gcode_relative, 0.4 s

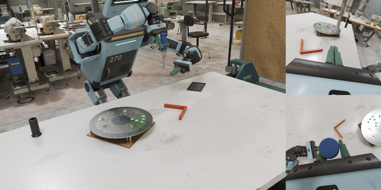R 520 -8 339, 49 0 -87, 0 -100 0, 34. L 520 62 158, 0 -97 -26, -100 0 0, 2. Base. Camera 1489 -1026 645, -69 60 -39, 67 74 -6

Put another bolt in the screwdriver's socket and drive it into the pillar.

T1 G91 G1 X5.5 Y44.6 Z-12.9 A0.0 B0.0 C0.0 S0.0
T2 G91 G1 X0.0 Y0.0 Z0.0 A0.0 B0.0 C0.0 S0.0
